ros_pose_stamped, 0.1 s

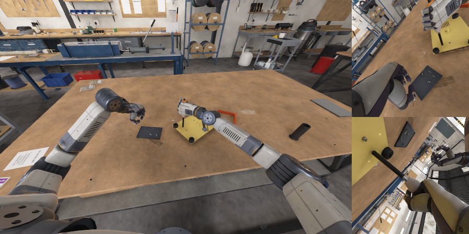R 713 99 173, 94 34 -6, -35 93 -11, 0, tips 35 64 103, 20 38 68, 6 37 68, -9 33 63, -22 31 61. L 539 300 143, -1 0 -100, -98 18 1, 3, tips 18 -34 106, 18 -60 108, 6 -44 74, -10 -41 66, -21 -40 59. Base. Head 12 42. Camera 131 17 583, 73 15 -67, 20 -98 0
right_pose: {position: {x: 0.7133, y: 0.0994, z: 0.1728}, orientation: {x: -0.166, y: 0.708, z: 0.081, w: 0.681}}
right_gripper: {position: 0.0000}
right_thumb: {thumb_x: 0.0352, thumb_y: 0.0644, thumb_z: 0.1026}
right_index: {index_x: 0.0198, index_y: 0.0382, index_z: 0.0676}
right_middle: {middle_x: 0.0056, middle_y: 0.0368, middle_z: 0.0675}
right_ring: {ring_x: -0.0093, ring_y: 0.0326, ring_z: 0.0635}
right_little: {little_x: -0.0219, little_y: 0.0307, little_z: 0.0613}
left_pose: {position: {x: 0.5389, y: 0.3003, z: 0.1434}, orientation: {x: 0.642, y: -0.767, z: -0.001, w: 0.004}}
left_gripper: {position: 0.0028}
left_thumb: {thumb_x: 0.0181, thumb_y: -0.0342, thumb_z: 0.1059}
left_index: {index_x: 0.0180, index_y: -0.0604, index_z: 0.1083}
left_middle: {middle_x: 0.0063, middle_y: -0.0436, middle_z: 0.0740}
left_ring: {ring_x: -0.0104, ring_y: -0.0406, ring_z: 0.0656}
left_little: {little_x: -0.0211, little_y: -0.0395, little_z: 0.0592}
base: {forward: 0.0000, left: 0.0000, turn_left: 0.000}
head: {pan: 0.206, tilt: 0.731}

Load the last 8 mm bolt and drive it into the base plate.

right_pose: {position: {x: 0.7131, y: 0.0999, z: 0.1680}, orientation: {x: -0.167, y: 0.705, z: 0.080, w: 0.685}}
right_thumb: {thumb_x: 0.0347, thumb_y: 0.0656, thumb_z: 0.1020}
right_index: {index_x: 0.0207, index_y: 0.0472, index_z: 0.0576}
right_middle: {middle_x: 0.0054, middle_y: 0.0457, middle_z: 0.0584}
right_ring: {ring_x: -0.0103, ring_y: 0.0426, ring_z: 0.0521}
right_little: {little_x: -0.0216, little_y: 0.0396, little_z: 0.0470}
left_pose: {position: {x: 0.5397, y: 0.3004, z: 0.1428}, orientation: {x: 0.642, y: -0.767, z: -0.001, w: 0.004}}
left_gripper: {position: 0.0024}
left_thumb: {thumb_x: 0.0188, thumb_y: -0.0345, thumb_z: 0.1064}
left_index: {index_x: 0.0175, index_y: -0.0600, index_z: 0.1081}
left_middle: {middle_x: 0.0062, middle_y: -0.0430, middle_z: 0.0737}
left_ring: {ring_x: -0.0104, ring_y: -0.0406, ring_z: 0.0652}
left_little: {little_x: -0.0213, little_y: -0.0396, little_z: 0.0585}
base: {forward: 0.0000, left: 0.0001, turn_left: 0.000}
head: {pan: 0.205, tilt: 0.731}
